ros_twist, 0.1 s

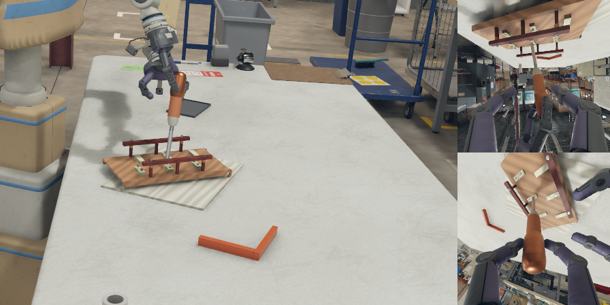R 480 -102 215, 48 -22 -85, -13 94 -31, 29, tips 0 -23 145, 0 23 146. L 433 -47 174, 43 -85 -31, 89 45 0, 60, tips 0 38 146, 0 -38 147. Base. Camera 1030 -1779 739, -22 91 -36, 96 27 9

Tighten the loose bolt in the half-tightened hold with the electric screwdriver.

right_twist: {linear: {x: 0.014, y: -0.083, z: 0.019}, angular: {x: 0.46, y: 0.08, z: 0.00}}
right_gripper: {position: 0.014}
right_thumb: {thumb_x: 0.000, thumb_y: 0.000, thumb_z: 0.000}
right_index: {index_x: 0.000, index_y: 0.000, index_z: 0.000}
left_twist: {linear: {x: 0.001, y: -0.005, z: -0.001}, angular: {x: 0.00, y: 0.00, z: 0.00}}
left_gripper: {position: 0.060}
left_thumb: {thumb_x: 0.000, thumb_y: 0.000, thumb_z: 0.000}
left_index: {index_x: 0.000, index_y: 0.000, index_z: 0.000}
cmd_vel: {linear: {x: 0.000, y: 0.000}, angular: {z: 0.00}}
